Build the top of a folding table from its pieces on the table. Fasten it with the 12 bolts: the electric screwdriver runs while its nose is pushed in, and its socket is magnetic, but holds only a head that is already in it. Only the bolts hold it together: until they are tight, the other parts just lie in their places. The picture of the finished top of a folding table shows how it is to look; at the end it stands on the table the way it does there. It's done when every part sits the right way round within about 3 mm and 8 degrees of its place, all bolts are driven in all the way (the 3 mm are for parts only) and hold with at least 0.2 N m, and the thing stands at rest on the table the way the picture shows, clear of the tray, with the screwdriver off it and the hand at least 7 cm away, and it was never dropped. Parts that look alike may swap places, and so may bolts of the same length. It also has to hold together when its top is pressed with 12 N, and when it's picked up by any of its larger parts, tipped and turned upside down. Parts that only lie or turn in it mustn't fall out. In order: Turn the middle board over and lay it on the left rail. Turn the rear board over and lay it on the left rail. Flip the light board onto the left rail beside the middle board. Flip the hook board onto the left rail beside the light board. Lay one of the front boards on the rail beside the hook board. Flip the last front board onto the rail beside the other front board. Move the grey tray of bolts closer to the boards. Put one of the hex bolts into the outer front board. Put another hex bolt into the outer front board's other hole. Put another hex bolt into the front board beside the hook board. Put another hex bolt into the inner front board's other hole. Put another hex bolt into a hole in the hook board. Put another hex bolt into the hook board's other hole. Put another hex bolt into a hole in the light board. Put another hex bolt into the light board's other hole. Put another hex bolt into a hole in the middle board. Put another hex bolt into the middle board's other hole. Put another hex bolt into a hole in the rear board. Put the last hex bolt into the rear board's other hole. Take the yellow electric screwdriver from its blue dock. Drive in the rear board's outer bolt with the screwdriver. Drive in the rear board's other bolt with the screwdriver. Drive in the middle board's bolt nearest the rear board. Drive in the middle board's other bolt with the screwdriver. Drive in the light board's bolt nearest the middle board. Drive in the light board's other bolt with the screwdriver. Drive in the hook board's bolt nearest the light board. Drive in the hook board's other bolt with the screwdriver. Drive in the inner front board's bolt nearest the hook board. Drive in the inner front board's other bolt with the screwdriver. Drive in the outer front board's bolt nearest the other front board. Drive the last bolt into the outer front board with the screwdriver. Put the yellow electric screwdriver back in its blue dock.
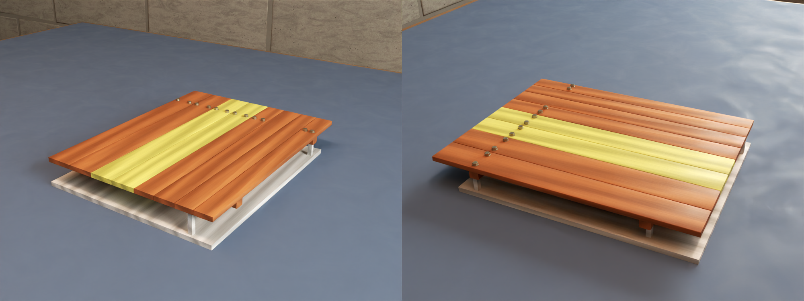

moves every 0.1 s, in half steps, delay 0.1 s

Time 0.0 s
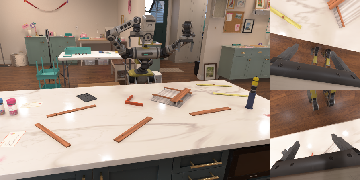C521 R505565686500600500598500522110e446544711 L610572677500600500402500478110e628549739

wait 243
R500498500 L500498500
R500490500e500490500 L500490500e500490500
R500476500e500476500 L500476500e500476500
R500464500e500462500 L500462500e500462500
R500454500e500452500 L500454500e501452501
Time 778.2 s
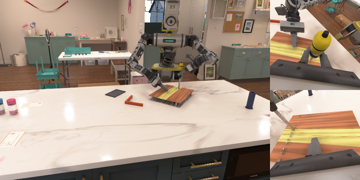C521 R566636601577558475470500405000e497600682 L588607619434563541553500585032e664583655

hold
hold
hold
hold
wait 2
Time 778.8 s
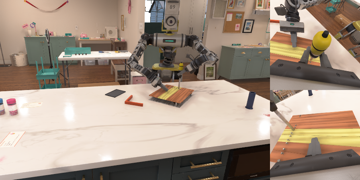C521 R566636601577558475470500405000e497600682 L588607619434563541553500585032e664583655

hold
hold
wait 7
L500506500
L500498500
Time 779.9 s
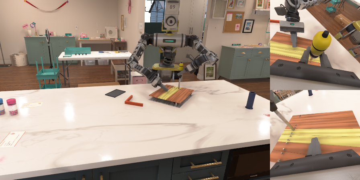C521 R566636601577558475470500405000e497600682 L588607619434563541553500585032e664583655

L500488500
L497480503
L488478508
L481486512
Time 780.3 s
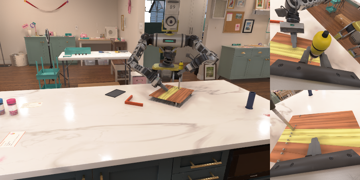C521 R566636601577558475470500405000e497600682 L588605619434563541553500585032e664583655

L480498510
L485502508e490510501
L493506504
L497506503
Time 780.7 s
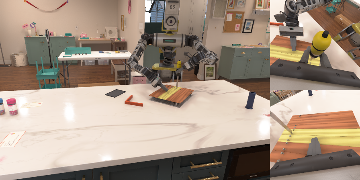C521 R566636601577558475470500405000e497600682 L584604621435564541553500585032e663583655

L500508500
L500508500
L501508499
L501510499
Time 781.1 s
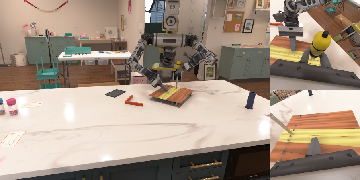C521 R566636601577558475470500405000e497600682 L584605621434563541553501585032e662584655

L500512500
L500514500
L500516500
L501516499
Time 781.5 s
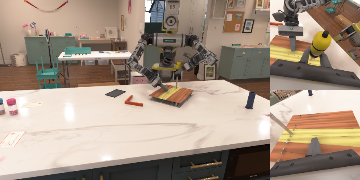C521 R566636601577558475470500405000e497600682 L584605621434563541553500585032e662584655

L500514497
hold
hold
hold
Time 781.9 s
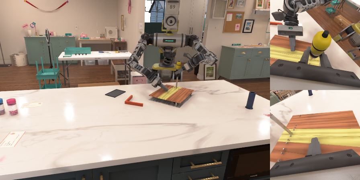C521 R566636601577558475470500405000e497600682 L584606622435563542554499584032e662584655

hold
hold
hold
L500512497
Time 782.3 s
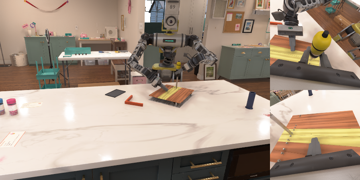C521 R566636601577558475470500405000e497600682 L584606622435563542554499584032e662584655

L500504497
L500494497
L496484496
L496486496
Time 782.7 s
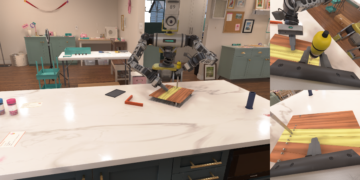C521 R566636601577558475470500405000e497600682 L584605621435564541553500585032e662584655

L502484490
L505492485
L507496481
L507498483
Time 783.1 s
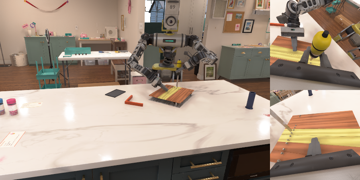C521 R566636601577558475470500405000e497600682 L584602619434563541553500585032e661582654

hold
L500500497
hold
hold
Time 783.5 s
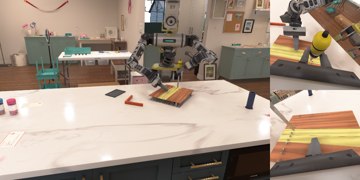C521 R566636601577558475470500405000e497600682 L585602617435563541553500585032e661581653

hold
hold
hold
hold
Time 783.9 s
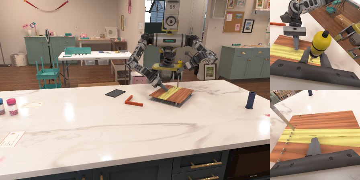C521 R566636601577558475470500405000e497600682 L585602617435563541553500585032e660581653

hold
hold
hold
hold
hold
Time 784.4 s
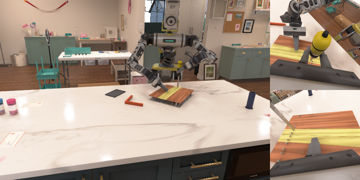C521 R566636601577558475470500405000e497600682 L585602617435563541553500585032e660581653

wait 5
L499500501
L497500508
L495502512
L496506517
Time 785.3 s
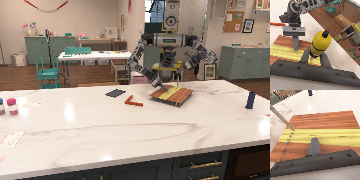C521 R566636601577558475470500405000e497600682 L584602618435564541553500585032e661582653

L496508517
L498508510
L500508503
L500508500
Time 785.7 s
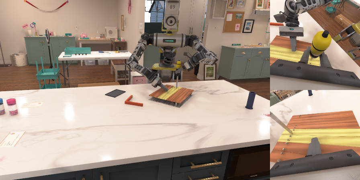C521 R566636601577558475470500405000e497600682 L584604621435563541553500585032e662583655

L500508500
hold
L500510500
L500512500
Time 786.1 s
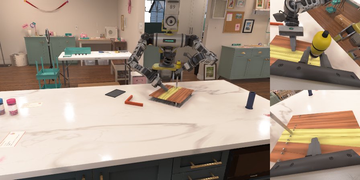C521 R566636601577558475470500405000e497600682 L584605621434563541553500585032e662584655

L500514500
L500518500
L501518499
hold
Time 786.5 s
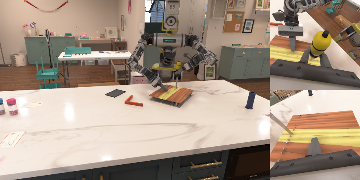C521 R566636601577558475470500405000e497600682 L584606622434562542554500584032e662584655

L503518497497500497500
L500516497
hold
hold
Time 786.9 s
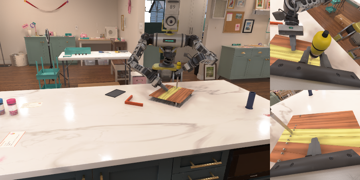C521 R566636601577558475470500405000e497600682 L584606621434563541554501584032e662584655

hold
hold
L499514496
L499510499
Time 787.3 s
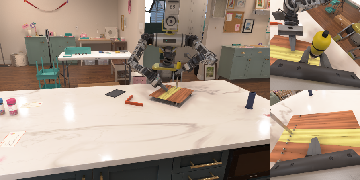C521 R566636601577558475470500405000e497600682 L584606621435563542554500584032e662584655

L500504500
L500494500
L500486500
L501480499
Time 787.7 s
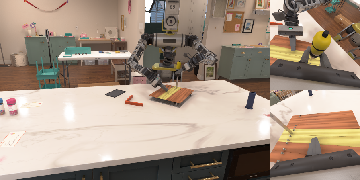C521 R566636601577558475470500405000e497600682 L584605621435563542554500584032e662584655

L501476499
L500484500
hold
L500496500
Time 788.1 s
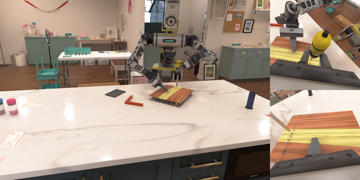C521 R566636601577558475470500405000e497600682 L584602621435563541554500584032e663582654

hold
hold
hold
hold
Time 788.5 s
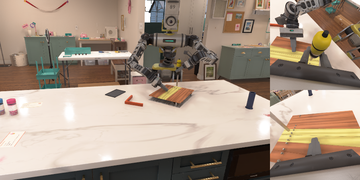C521 R566636601577558475470500405000e497600682 L584601621435563542554500584032e663582654

hold
hold
hold
hold
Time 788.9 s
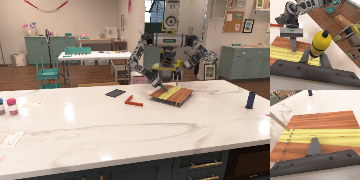C521 R566636601577558475470500405000e497600682 L584601621435563542554500584032e663582654

hold
hold
hold
hold
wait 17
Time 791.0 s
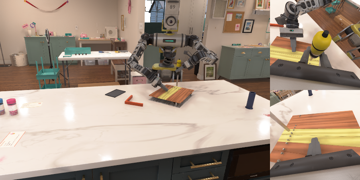C521 R566636601577558475470500405000e497600682 L584601621435563542554500584032e663582654

hold
hold
hold
hold
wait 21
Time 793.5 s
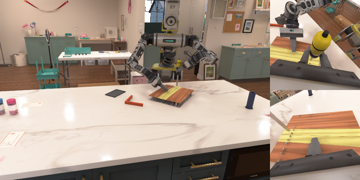C521 R566636601577558475470500405000e497600682 L584601621435563542554500584032e663582654

hold
hold
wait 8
L500502500
L500506500
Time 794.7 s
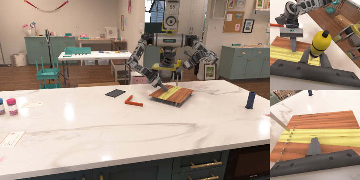C521 R566636601577558475470500405000e497600682 L584601621435563542554500584032e663582654

L500510500
L499512499
L499510499
L500508500
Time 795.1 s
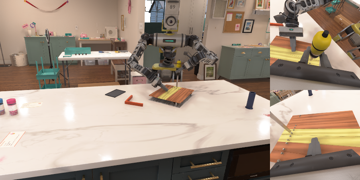C521 R566636601577558475470500405000e497600682 L584604621435563542554500584032e662583655

L500508500
L500506500
L500504500
hold
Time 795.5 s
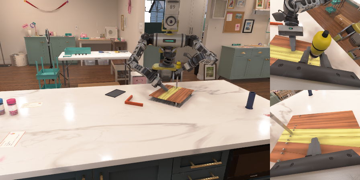C521 R566636601577558475470500405000e497600682 L584605621435563542554500584032e662584655

L501504501
L501508501
L500512500
L500512500
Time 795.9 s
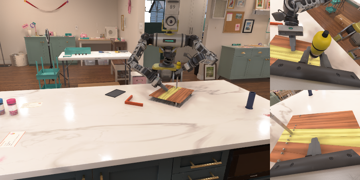C521 R566636601577558475470500405000e497600682 L584606621434563541554501584032e663584655

L500512500
hold
hold
hold
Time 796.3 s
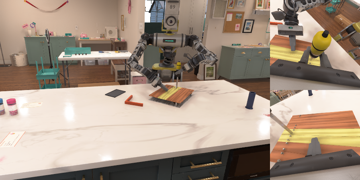C521 R566636601577558475470500405000e497600682 L584606621434563541554501584032e663584655

L497510500
hold
hold
hold
